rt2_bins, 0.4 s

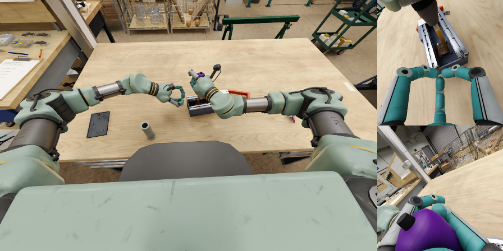R 583 -33 194, 86 50 -4, 19 -40 -90, 11, tips 0 3 136, -13 -8 57, 19 -13 85. L 537 3 69, 10 -81 -58, -98 -17 7, 8, tips 0 12 133, 10 -6 133, -10 -6 132. Base. Camera 93 -3 580, 49 -2 -87, -5 -100 0

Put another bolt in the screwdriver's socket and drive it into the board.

0 127 126 127 128 128 128 255 128 128 128 128 128 128 128 128 128 128 128 128 128 128 128 242 128 128 128 128 128 128 128 128 128 128 128 128
